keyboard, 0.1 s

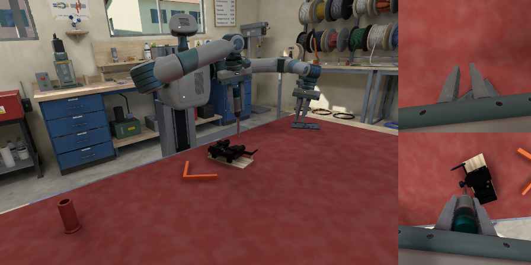R 143 252 942, 7 99 10, -96 10 -27, 34. L 520 405 1196, -23 97 -11, -64 -6 77, 22. Base. Camera 481, -2 35 94, 100 7 0

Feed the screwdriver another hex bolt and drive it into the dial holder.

R> a6 f1 w1 k1 q4 j1 x34 L> d15 f3 w17 i1 q1 l2
